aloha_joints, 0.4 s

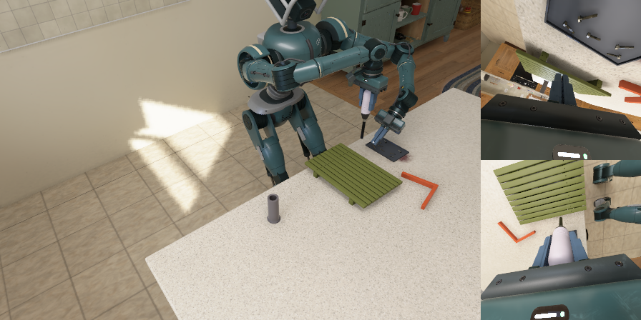R joints 108 15 -89 81 -74 98 -22, 471 -21 278, 1 0 -100, -100 0 -1, 33. L joints 71 45 -88 94 -63 47 -46, 475 63 72, 0 -76 -65, 97 16 -19, 2. Torso joints 325. Base. Camera 1204 -991 1010, -67 38 -64, 56 83 -9
[1.239, 0.785, -1.528, 1.642, -1.093, 0.814, -0.800, 0.02, 1.886, 0.255, -1.545, 1.411, -1.289, 1.716, -0.391, 0.30, 0.325, 0.000, 0.000, 0.000]

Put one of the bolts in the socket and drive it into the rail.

[0.858, 0.698, -1.188, 1.538, -0.738, 0.793, -1.462, 0.00, 1.887, 0.255, -1.544, 1.410, -1.288, 1.717, -0.392, 0.00, 0.325, 0.000, 0.000, 0.000]
